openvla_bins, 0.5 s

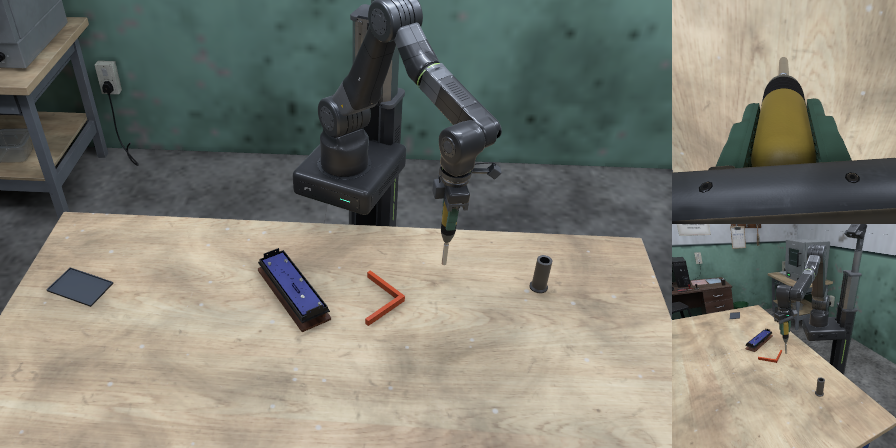R 267 -12 1685, -1 74 67, 10 67 -73, 36. Base. Camera 1344, -2 -77 -64

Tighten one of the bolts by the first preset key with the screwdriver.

36 146 120 128 133 128 0 128 128 128
